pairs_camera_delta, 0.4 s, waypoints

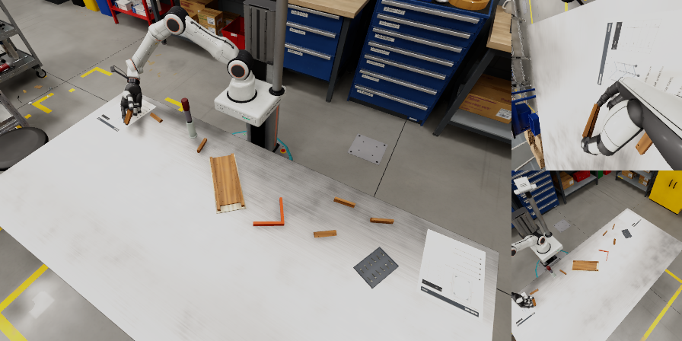R -678 -297 1515, 32 78 -53, -50 62 61, 58, tips 22 13 177, 22 120 178, 9 64 89, -14 61 79, -31 59 72. Base. Camera 1847, 0 -63 -78

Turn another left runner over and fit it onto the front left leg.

position x=+1 y=-2 z=-2 rotation rx=-1.1 ry=+16.4 rz=-1.9 grip=-15 thumb thumb_x=+0 thumb_y=+16 thumb_z=-1 index index_x=+1 index_y=-16 index_z=-1 middle middle_x=+0 middle_y=+0 middle_z=+0 ring ring_x=+0 ring_y=+0 ring_z=+0 little little_x=+1 little_y=+0 little_z=+0 | base forward=+0 left=+0 turn_left=+0.0
